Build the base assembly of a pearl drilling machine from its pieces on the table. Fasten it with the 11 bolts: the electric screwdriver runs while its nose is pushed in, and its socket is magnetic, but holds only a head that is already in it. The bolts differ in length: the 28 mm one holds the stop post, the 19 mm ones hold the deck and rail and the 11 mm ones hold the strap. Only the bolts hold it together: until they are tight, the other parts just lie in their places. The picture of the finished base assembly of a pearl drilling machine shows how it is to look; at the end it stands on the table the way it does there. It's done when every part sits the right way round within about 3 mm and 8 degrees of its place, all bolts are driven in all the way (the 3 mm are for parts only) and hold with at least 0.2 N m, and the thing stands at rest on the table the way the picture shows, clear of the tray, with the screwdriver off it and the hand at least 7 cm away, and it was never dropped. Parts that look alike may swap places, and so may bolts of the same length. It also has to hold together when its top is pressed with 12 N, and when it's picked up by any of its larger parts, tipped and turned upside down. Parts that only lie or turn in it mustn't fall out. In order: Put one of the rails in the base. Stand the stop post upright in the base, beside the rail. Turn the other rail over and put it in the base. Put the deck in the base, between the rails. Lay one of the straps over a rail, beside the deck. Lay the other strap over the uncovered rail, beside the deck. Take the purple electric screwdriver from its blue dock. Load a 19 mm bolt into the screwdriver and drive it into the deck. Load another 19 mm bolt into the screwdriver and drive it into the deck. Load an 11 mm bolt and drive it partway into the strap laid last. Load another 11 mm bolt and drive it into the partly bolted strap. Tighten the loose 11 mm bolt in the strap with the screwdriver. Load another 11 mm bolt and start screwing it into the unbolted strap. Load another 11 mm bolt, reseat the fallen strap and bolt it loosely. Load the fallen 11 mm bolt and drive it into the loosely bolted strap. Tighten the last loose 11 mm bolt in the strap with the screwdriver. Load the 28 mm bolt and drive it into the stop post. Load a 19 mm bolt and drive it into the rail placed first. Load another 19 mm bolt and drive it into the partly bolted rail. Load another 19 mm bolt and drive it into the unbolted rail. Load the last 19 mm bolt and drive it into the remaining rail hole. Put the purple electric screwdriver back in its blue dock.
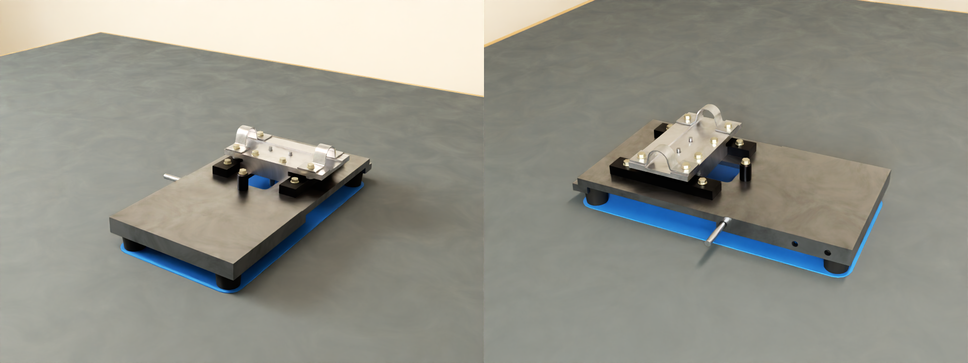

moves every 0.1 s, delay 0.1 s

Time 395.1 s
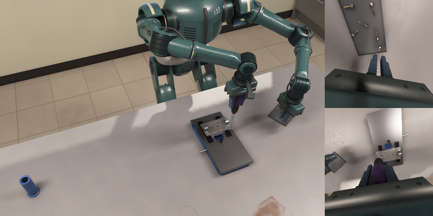C549 R574724444500600501407500464035e501655455 L639769461498600500543501410011e660704533

L500504501
hold
hold
hold
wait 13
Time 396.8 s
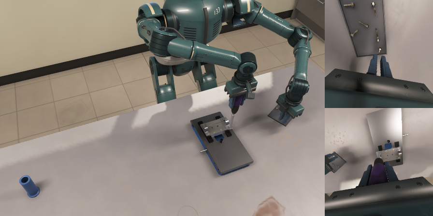C549 R574724444500600501407500464035e501655455 L640770461499600500545501411011e660705533

hold
R499500501
R498502502
R497503502
R498504502
